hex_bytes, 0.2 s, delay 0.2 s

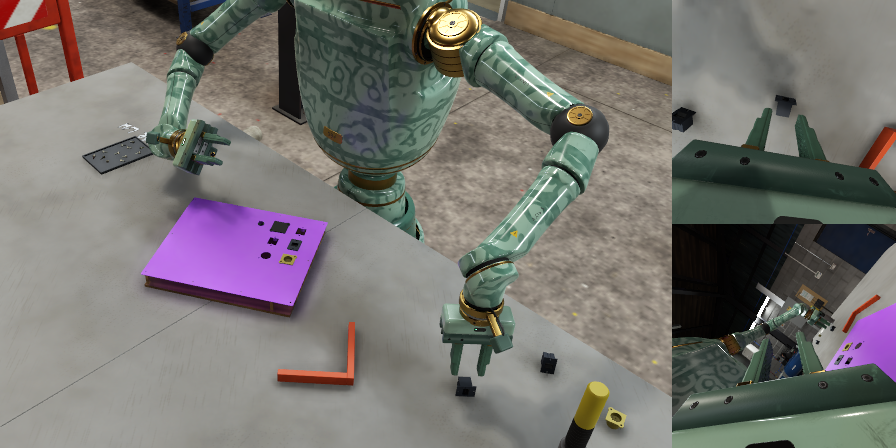R -209 795 1222, 66 -34 -66, -33 66 -67, 34. L 262 918 770, 0 100 -9, -100 0 2, 34. Base. Camera 972, 3 63 78, 100 -4 0

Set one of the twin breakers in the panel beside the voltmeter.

800800800800800800B1B80280A8997F48157FCB11800800800
